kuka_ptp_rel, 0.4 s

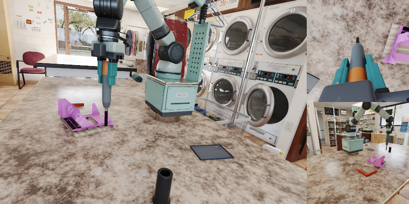R joints -6 40 44 98 -33 56 25, 402 267 266, 1 0 -100, 61 -79 0, 30. Camera 500 835 371, -42 -86 -28, -91 41 10

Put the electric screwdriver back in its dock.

PTP_REL {A1 -11.91, A2 4.74, A3 0.44, A4 -9.68, A5 -1.71, A6 5.40, A7 0.37}
GRIP(0.0)
